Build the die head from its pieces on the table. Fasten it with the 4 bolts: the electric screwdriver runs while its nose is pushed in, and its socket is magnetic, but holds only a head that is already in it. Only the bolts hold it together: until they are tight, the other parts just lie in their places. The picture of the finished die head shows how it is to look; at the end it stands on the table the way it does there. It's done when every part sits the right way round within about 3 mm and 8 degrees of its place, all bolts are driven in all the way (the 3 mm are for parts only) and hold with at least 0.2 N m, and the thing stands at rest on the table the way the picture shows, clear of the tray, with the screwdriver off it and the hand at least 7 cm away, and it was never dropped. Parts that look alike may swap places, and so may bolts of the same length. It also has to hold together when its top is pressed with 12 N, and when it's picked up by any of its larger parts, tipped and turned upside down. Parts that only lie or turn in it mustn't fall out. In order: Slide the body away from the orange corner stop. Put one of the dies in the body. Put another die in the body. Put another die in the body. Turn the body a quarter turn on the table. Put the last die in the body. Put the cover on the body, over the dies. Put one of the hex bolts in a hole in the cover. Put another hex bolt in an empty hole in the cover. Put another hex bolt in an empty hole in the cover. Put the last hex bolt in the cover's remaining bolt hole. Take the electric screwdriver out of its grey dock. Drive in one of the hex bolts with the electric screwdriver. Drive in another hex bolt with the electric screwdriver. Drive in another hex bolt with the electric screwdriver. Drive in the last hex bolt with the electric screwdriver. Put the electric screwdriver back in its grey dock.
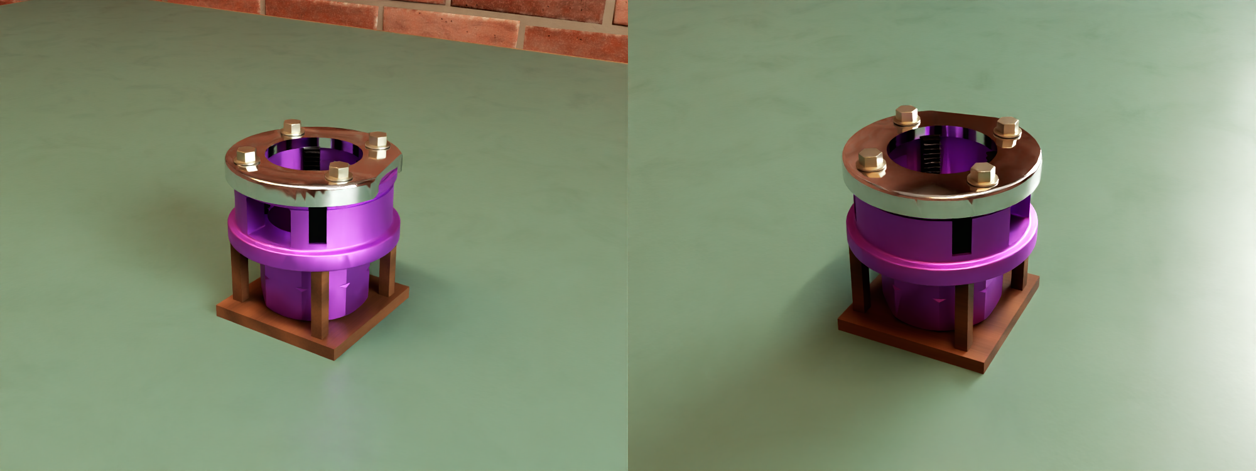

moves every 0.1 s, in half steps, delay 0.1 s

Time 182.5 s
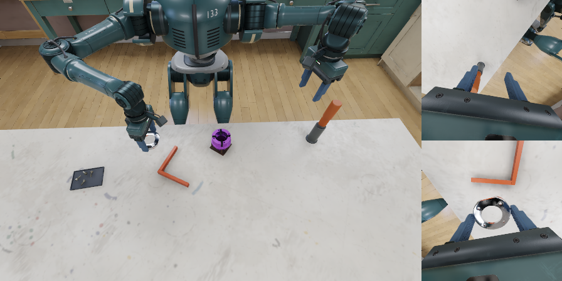C557 R439654350499600499485499401079e376596393 L574615368499600500466499594060e611585427

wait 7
R502498500 L502500500
R520494498500488500500 L520506500500494500500
R544488495500472500500 L546512501500488500505
R568486495500458500500 L570516499500482500500
R586484497500446500500 L584518497500476500497
R596484498500442500500 L580518498500476500500
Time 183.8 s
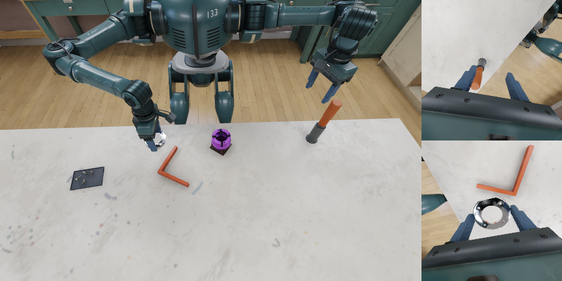C557 R447652349500600499504499400079e383595388 L583617367499600500458500591065e613587431

R600482498500442500500 L570516501500480500500
R600480496500440500500 L557510502500486500500
R598480494498440498500 L542506502500488498500
R594480494498442498500 L524504501
R588480495500444500500
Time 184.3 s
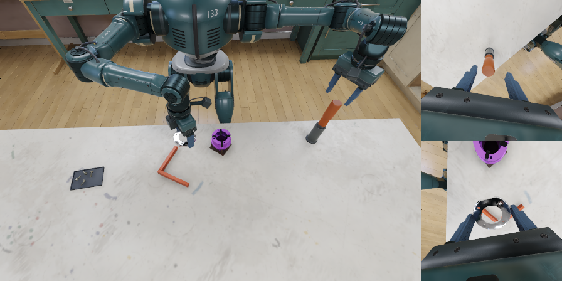C557 R475647348500600499557499418079e405593378 L601621367499600500443499582061e615590436

R578482496500450500500
R568486495500458498500
R554490494500466498500
R540492496500474500500
R524496497498486500500
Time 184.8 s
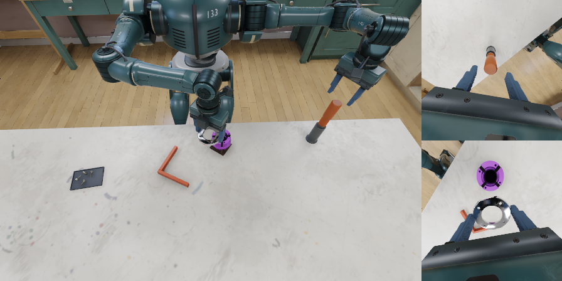C557 R495643347501600499587499450079e425592376 L602621368500600500442500582061e615590437

R508498499
hold
hold
hold
hold
hold
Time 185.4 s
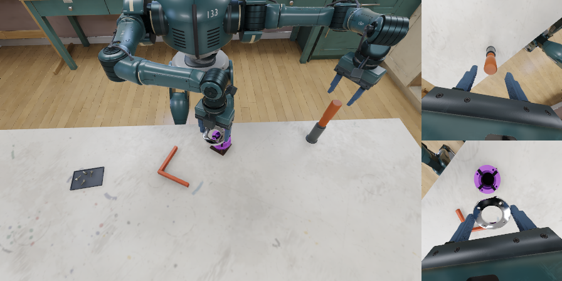C557 R498642347501600499590499456079e428591376 L602621368500600500442500582061e615590437

hold
R503506508502500500500
R508520523506500497500
R514532535508500495500
R518538538510498495500
R520540540510500497500
R521544542508500497500
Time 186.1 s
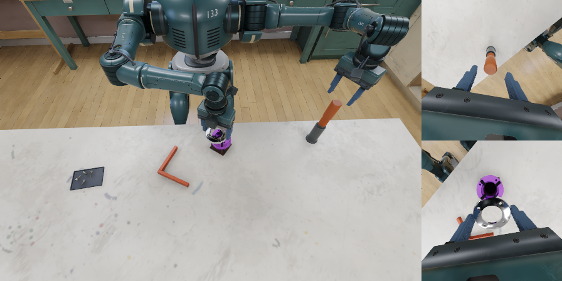C557 R501649353503600504590499456079e428595376 L602621368500600500442500582061e615590437

R515544533508500495500
R508538517
R501528506504500498500
R500514502
hold
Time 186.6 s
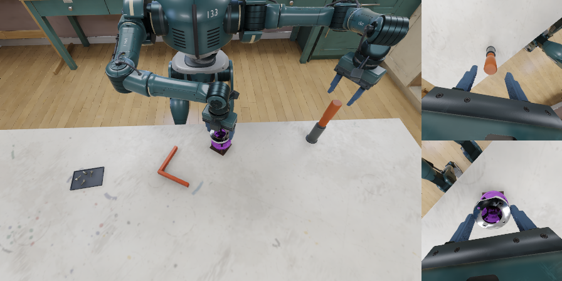C557 R504659360506599510590499456079e428602376 L602621368500600500442500582061e615590437

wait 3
R500500500
R504504500
R506508497
R504508498
R500506500
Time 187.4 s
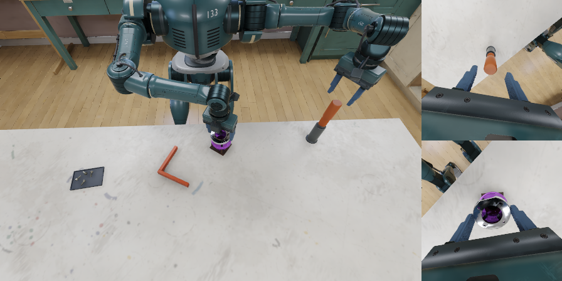C557 R505661360506599510590499456079e429603376 L602621368500600500442500582061e615590437

R500502502
R500500502
R500498504
hold
R500500500498500502500
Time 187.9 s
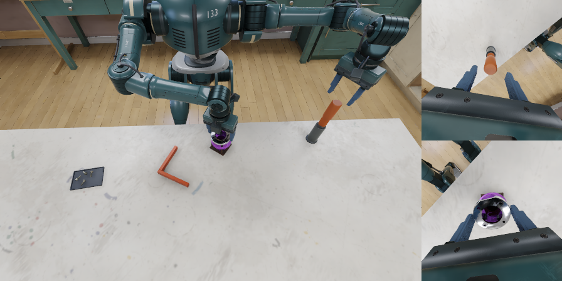C557 R505662360506599510590499456079e429604376 L602621368500600500442500582061e615590437

R502502500496500502500
R502502502492500505500
R500502502490500505500
R500504502490500505500
R500504502490500505500
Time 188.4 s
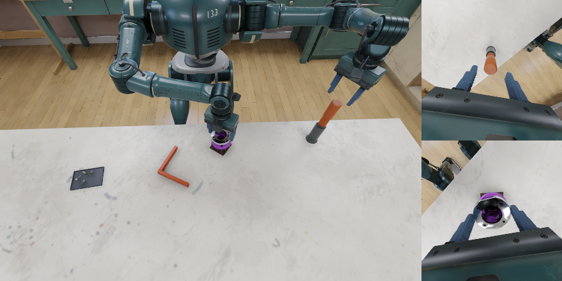C557 R505662360503600504590499456079e430602376 L602621368500600500442500582061e615590437

R500504502
R500504502498500502500
hold
R498504502
hold
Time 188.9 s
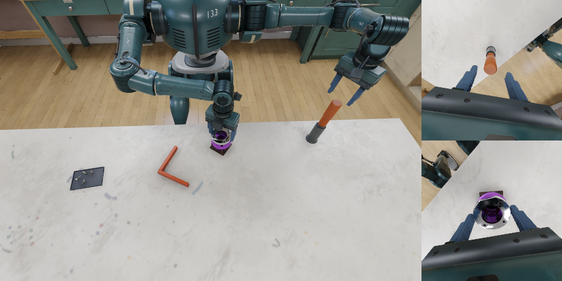C557 R505663360501600499590498456079e431602376 L602621368500600500442500582061e615590437

R496506502
hold
hold
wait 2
R496504502500500502515
R496506502
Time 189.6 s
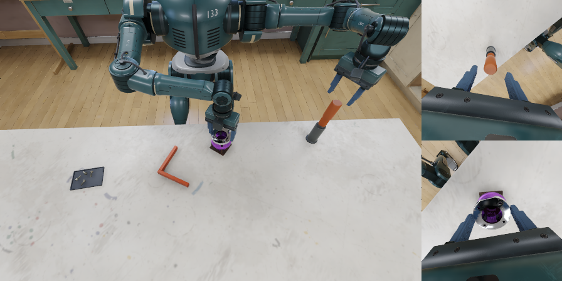C557 R505663361501600499590498456085e431602376 L602621368500600500442500582061e615590437

hold
hold
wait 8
R500500500500500500460
R500500500500500500460
R500500500500500500460
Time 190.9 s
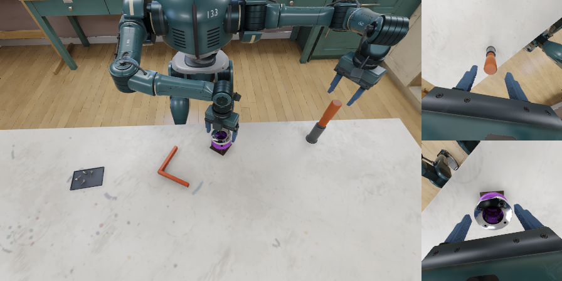C557 R505663361501600499590499456094e431602376 L602621368500600500442500582061e615590437

R500500500500500500460
R498500500502500502490
R498500500502500502490
R498500500500500500490
hold
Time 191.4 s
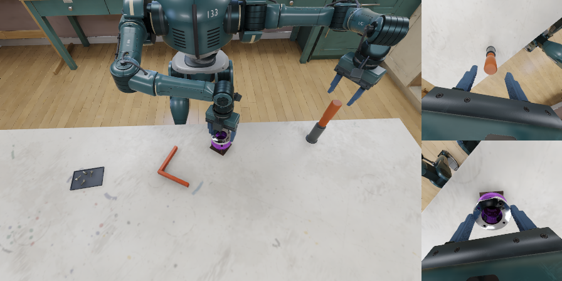C557 R505663361501600499590499456079e431602376 L602621368500600500442500582061e615590437

hold
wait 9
R496494500
R496486500
R496478498
R500478498
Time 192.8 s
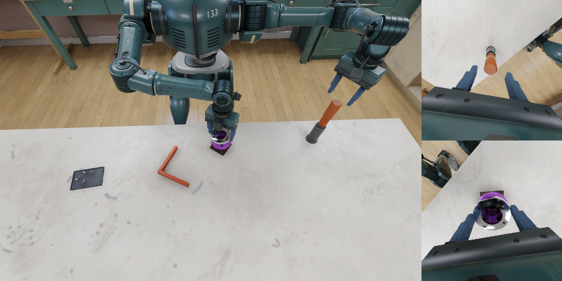C557 R505662361501600499590499456079e431601376 L602621368500600500442500582061e615590437

hold
R500496500
hold
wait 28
R500496500
R497482492
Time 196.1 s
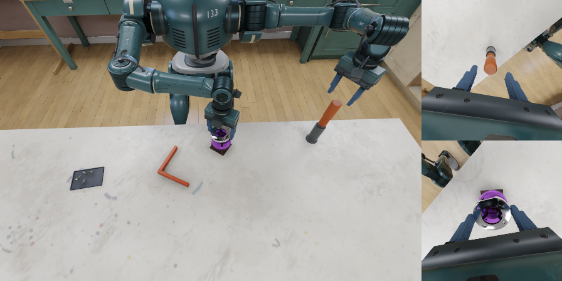C557 R505659360501600499590499456079e430600376 L602621368500600500442500582061e615590437

R494466481
R487454467
R481450458
R480452460
R480458464
